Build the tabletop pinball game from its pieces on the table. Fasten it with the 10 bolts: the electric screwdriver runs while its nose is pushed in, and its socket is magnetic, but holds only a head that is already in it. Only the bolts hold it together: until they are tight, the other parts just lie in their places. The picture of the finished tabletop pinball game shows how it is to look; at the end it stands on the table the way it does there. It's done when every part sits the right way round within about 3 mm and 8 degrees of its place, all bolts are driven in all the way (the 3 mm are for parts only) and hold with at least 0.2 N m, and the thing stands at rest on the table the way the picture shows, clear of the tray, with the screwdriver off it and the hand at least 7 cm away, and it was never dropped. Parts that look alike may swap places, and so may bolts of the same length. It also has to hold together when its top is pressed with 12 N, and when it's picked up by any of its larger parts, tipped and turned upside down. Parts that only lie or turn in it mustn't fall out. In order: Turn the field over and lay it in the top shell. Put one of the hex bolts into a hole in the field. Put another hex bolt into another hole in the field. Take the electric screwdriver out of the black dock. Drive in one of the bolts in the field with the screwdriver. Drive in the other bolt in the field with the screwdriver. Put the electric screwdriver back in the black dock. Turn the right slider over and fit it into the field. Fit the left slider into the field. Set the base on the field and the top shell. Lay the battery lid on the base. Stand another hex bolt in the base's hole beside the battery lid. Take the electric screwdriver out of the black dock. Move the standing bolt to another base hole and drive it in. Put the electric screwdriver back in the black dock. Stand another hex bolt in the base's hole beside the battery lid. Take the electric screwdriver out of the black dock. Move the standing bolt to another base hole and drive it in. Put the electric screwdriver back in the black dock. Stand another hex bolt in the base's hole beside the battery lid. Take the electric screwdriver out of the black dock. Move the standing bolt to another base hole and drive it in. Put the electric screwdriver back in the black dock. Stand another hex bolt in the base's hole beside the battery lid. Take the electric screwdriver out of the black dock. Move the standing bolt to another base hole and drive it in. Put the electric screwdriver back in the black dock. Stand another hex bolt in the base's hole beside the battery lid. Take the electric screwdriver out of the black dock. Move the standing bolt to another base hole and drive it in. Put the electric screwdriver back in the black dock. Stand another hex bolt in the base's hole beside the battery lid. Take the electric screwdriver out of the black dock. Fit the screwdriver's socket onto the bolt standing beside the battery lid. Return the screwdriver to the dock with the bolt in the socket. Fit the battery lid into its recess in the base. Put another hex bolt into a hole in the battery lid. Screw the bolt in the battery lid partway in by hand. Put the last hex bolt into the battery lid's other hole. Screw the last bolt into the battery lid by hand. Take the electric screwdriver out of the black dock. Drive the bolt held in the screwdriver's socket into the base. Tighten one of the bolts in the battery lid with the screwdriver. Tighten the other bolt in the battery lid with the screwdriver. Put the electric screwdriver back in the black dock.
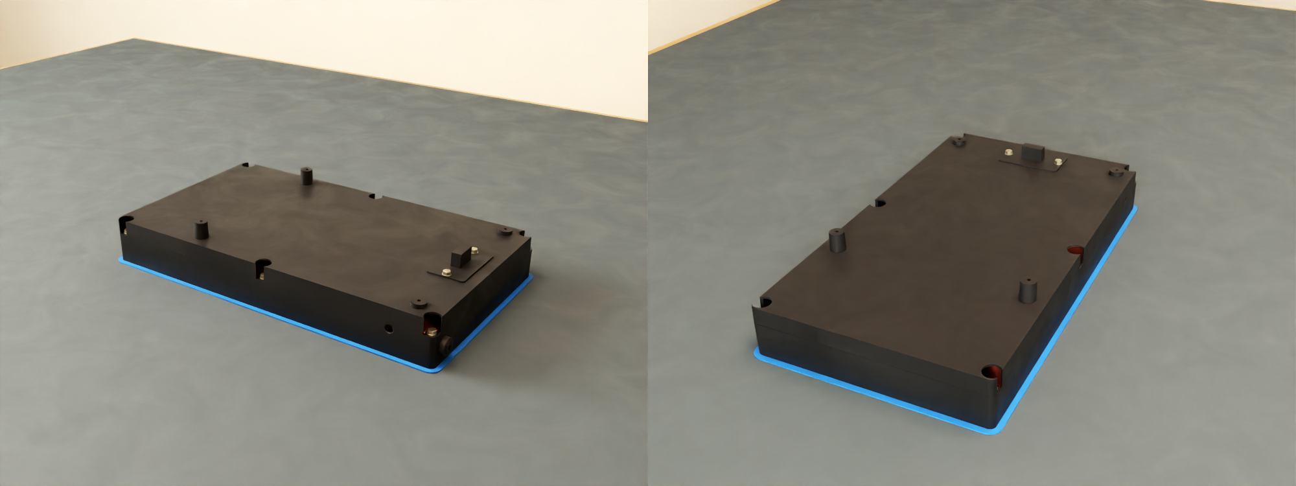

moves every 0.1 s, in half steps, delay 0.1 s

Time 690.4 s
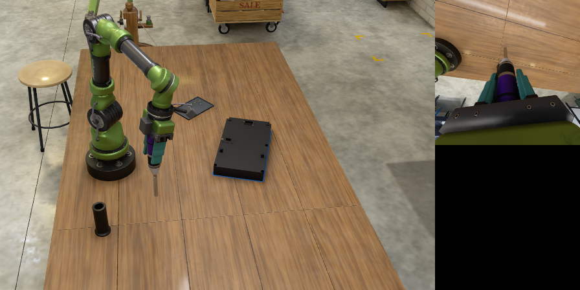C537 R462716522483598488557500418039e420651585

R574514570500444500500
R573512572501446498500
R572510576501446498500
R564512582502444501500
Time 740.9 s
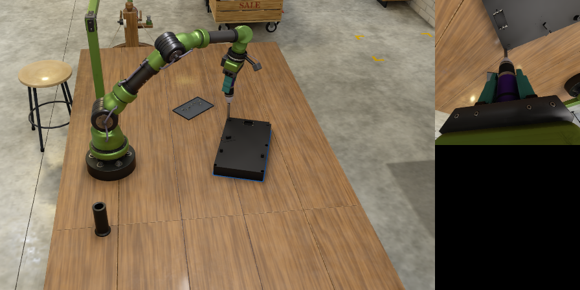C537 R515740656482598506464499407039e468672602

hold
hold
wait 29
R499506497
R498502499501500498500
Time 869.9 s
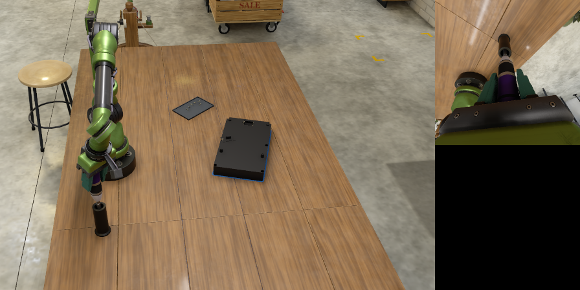C537 R419732515477596517440500420040e425652578

R509400497
R525404487500496500500
R548430482500484500500
R573474482502464501500
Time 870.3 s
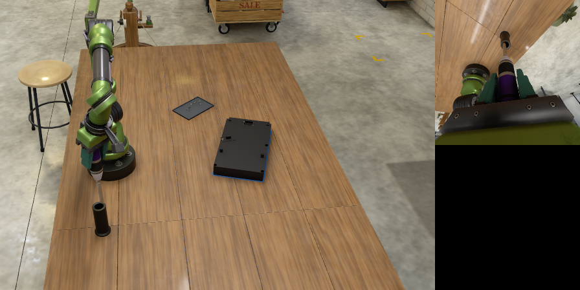C537 R423712513477596516442500418040e422651581

R589504491502450501500
R593514505500444500500
R591514517498442499500
R588512526500442500500
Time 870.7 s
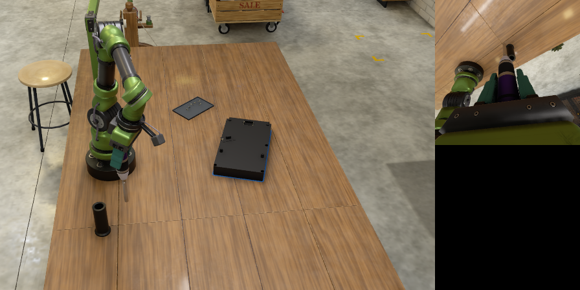C537 R442712513471596507477500403040e427652580

R583510535501442498500
R578510546501440498500
R575510554500440500500
R571512559500442500500
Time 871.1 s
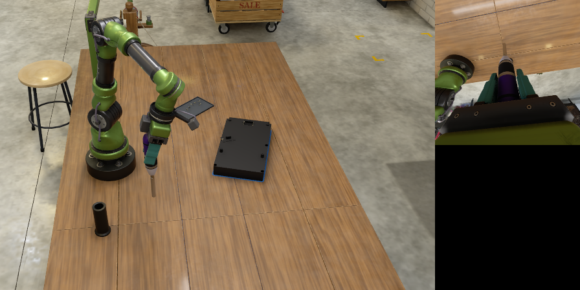C537 R460715522472596493522500402040e426651583

R571510561501442498500
R571508559500442500500
R571508559500442500500
R570512563502442501500
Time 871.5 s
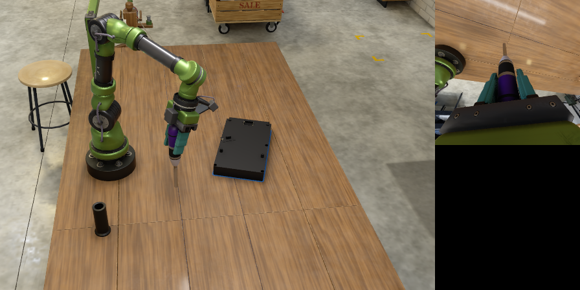C537 R476718535477596481562500422040e424651587

R561512570502442501500
R549510577500442500500
R541510583501442498500
R538510584501442498500
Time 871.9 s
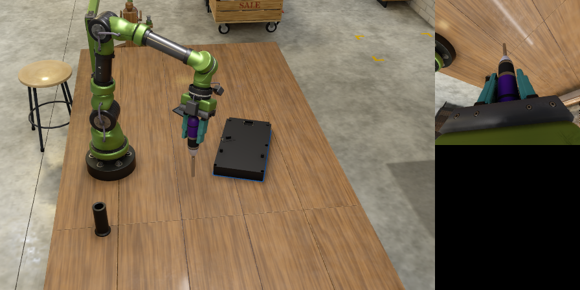C537 R488720551487595473590500457040e423651589

R535512585500442500500
R535510585502442501500
R537510588502442501500
R534510591500442500500
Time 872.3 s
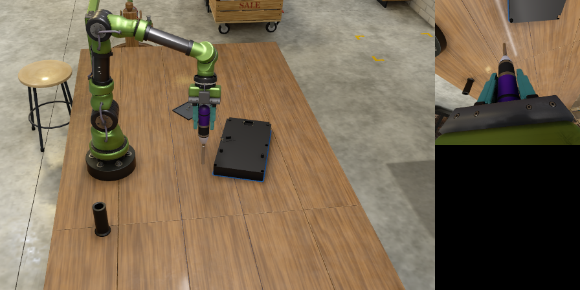C537 R496723570500596471600500500040e420650591

R530508594500442500500
R529506598502442501500
R531506600500444500500
R535508600500446500500
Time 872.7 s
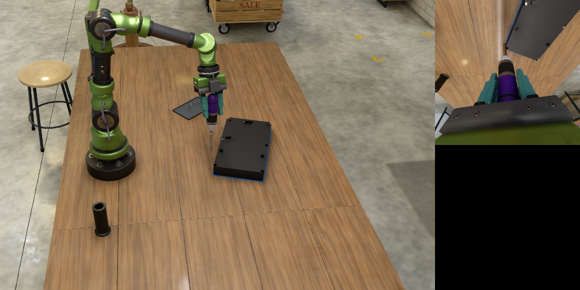C537 R503725591512596474590500543040e421651592

R536510591502450501500
R534512583503458499500
R530512571501466498500
R524514556500472500500
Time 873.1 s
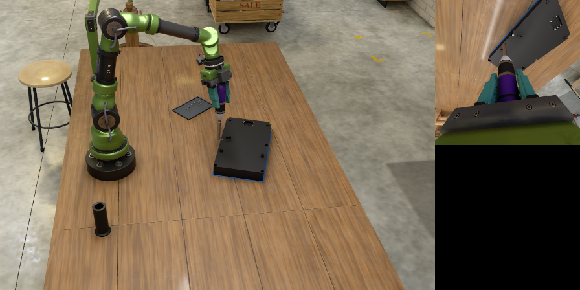C537 R510728611521596480569500572040e427651595

R518514535500480500500
R509516518
R504514508
hold
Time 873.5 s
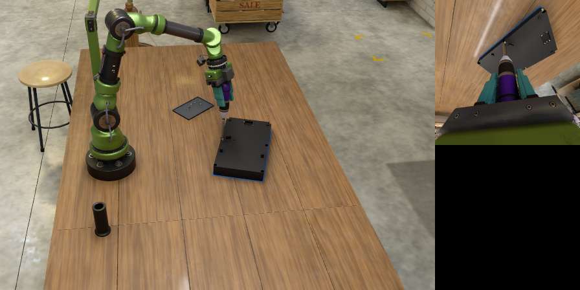C537 R513732618523596482560500580040e432653598

R500500500500500500500
hold
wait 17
R498498499
R499500497501500498500
